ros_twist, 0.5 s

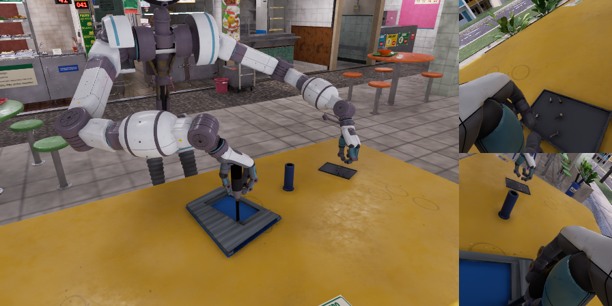R 712 36 911, -1 -3 -100, 15 99 -4, 24, tips 20 30 152, 34 72 153, 9 77 154. L 556 678 790, 0 -12 -99, -99 17 -2, 0, tips 24 -43 133, 27 -73 135, 8 -54 93. Base. Camera 1529 -368 1458, -83 38 -42, 43 90 -3

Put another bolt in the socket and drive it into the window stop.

right_twist: {linear: {x: 0.006, y: 0.005, z: 0.012}, angular: {x: 0.01, y: 0.00, z: -0.05}}
right_gripper: {position: 0.009}
right_thumb: {thumb_x: 0.000, thumb_y: 0.000, thumb_z: 0.000}
right_index: {index_x: 0.000, index_y: 0.000, index_z: 0.000}
right_middle: {middle_x: 0.000, middle_y: 0.000, middle_z: 0.000}
left_twist: {linear: {x: 0.000, y: 0.000, z: 0.000}, angular: {x: 0.00, y: 0.00, z: 0.00}}
left_gripper: {position: 0.000}
left_thumb: {thumb_x: 0.000, thumb_y: 0.000, thumb_z: 0.000}
left_index: {index_x: 0.000, index_y: 0.000, index_z: 0.000}
left_middle: {middle_x: 0.000, middle_y: 0.000, middle_z: 0.000}
cmd_vel: {linear: {x: 0.000, y: 0.000}, angular: {z: 0.000}}
